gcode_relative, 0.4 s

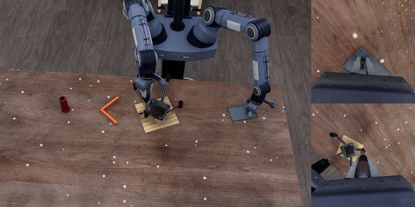R 605 -133 352, 0 -1 -100, 83 -55 1, 31. L 444 441 15, 0 -1 -100, 82 -58 0, 15. Base. Camera 1623 -53 1661, -59 -2 -81, -7 100 2

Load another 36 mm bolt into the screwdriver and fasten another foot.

T1 G91 G1 X-0.3 Y0.1 Z-3.7 A0.0 B0.0 C0.0 S0.0
